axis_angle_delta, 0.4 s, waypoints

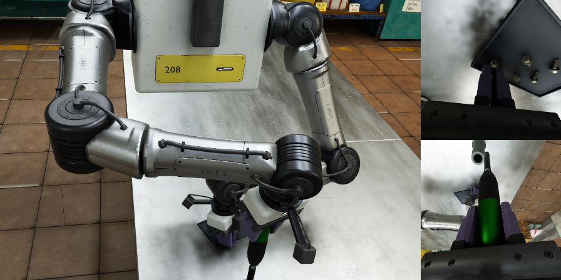R 493 38 308, -26 -9 -96, 34 -94 0, 31. L 270 63 20, 11 11 -99, -72 69 0, 4. Base. Camera 992 -200 867, -79 21 -58, 20 98 9

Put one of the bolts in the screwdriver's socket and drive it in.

right position: 0.0 0.0 0.1; gripper: 0.0
left position: 0.1 0.0 0.3; rotation: 0.17 -0.67 0.72 0.2; gripper: 0.0
base: 0.0 0.0 0.0
